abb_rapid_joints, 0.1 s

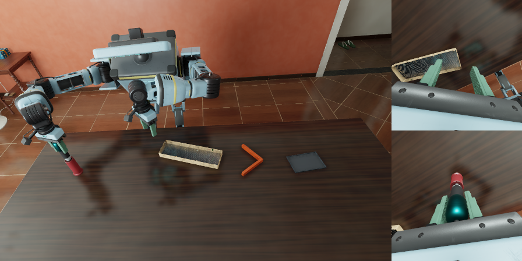R joints 137 51 -91 85 -83 100 50, 577 -349 174, 2 0 -100, -27 -96 0, 34. L joints 136 19 -82 91 -78 102 28, 511 52 202, 0 0 -100, -72 -70 0, 60. Torso joints 297. Base. Camera 1241 318 887, -72 -6 -69, 0 100 -8
T_ROB_R: MoveAbsJ [137.3,51.5,-90.8,85.2,-83.3,99.7,49.9], vmax, fine, tool0;
T_ROB_R: g_MoveTo 34.0;
T_ROB_L: MoveAbsJ [135.8,19.0,-81.7,90.8,-78.5,101.5,27.9], vmax, fine, tool0;
T_ROB_L: g_MoveTo 60.0;
Set_torso [297.1];
Set_base [0.0,0.0,0.0];

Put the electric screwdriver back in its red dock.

T_ROB_R: MoveAbsJ [137.0,51.6,-90.9,85.5,-83.5,99.4,50.0], vmax, fine, tool0;
T_ROB_R: g_MoveTo 19.7;
T_ROB_L: MoveAbsJ [135.8,19.1,-81.7,90.8,-78.5,101.5,28.0], vmax, fine, tool0;
Set_base [0.0,0.1,0.0];
